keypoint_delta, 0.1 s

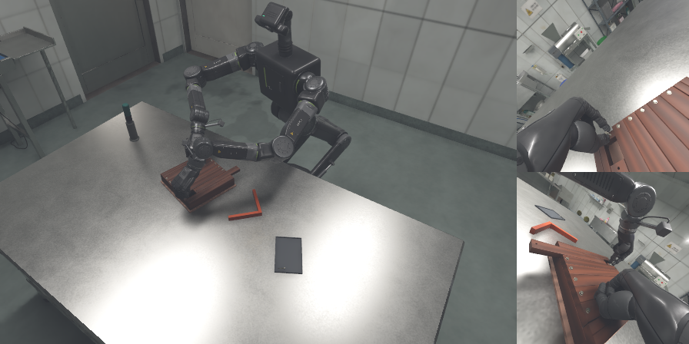R -253 1022 1148, -1 93 -36, -7 -36 -93, 0, tips 34 68 98, 21 43 63, 5 40 64, -10 38 59, -22 37 55. L -287 1000 942, 0 100 0, 75 0 66, 0, tips 11 -38 125, 20 -53 126, 7 -45 70, -10 -41 62, -22 -41 56. Base. Camera 1059, 0 68 73, 100 -1 0

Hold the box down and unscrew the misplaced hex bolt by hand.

R500517501497502503497502503t498489510i500499500m500500500r500500501l500500500 L499501500t507492497i499508497m500500499r500500500l500500500 B500500500
